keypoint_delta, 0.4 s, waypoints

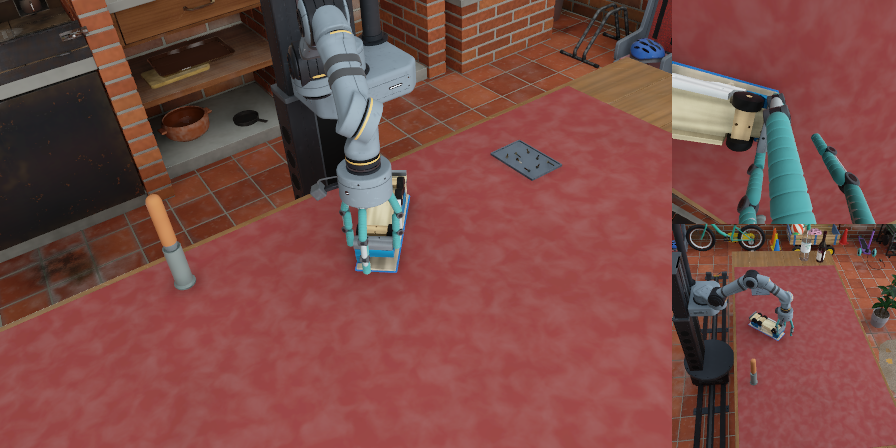R -34 831 927, -2 100 -5, 75 -2 -66, 93. Base. Camera 906, -8 63 77, 99 13 0

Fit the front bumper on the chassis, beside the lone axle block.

R500500505506501495495501505
